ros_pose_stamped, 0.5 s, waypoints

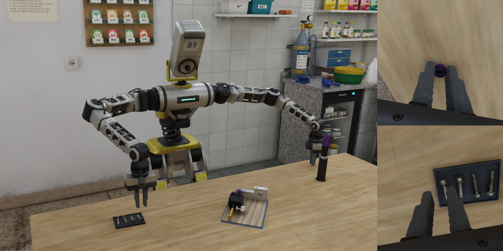R 462 -370 82, 0 1 -100, -4 -100 -1, 18. L 350 620 29, 0 0 -100, 85 -52 0, 15. Base. Camera 1633 -761 779, -85 43 -30, 45 90 1
right_pose: {position: {x: 0.4621, y: -0.3701, z: 0.0820}, orientation: {x: -1.000, y: 0.022, z: -0.001, w: 0.003}}
right_gripper: {position: 0.0180}
left_pose: {position: {x: 0.3500, y: 0.6196, z: 0.0289}, orientation: {x: -0.871, y: -0.490, z: -0.001, w: 0.002}}
left_gripper: {position: 0.0152}
base: {forward: 0.0000, left: 0.0000, turn_left: 0.000}

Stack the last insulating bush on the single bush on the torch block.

left_pose: {position: {x: 0.3995, y: 0.4285, z: 0.0676}, orientation: {x: -0.872, y: -0.490, z: 0.000, w: 0.002}}
left_gripper: {position: 0.0001}
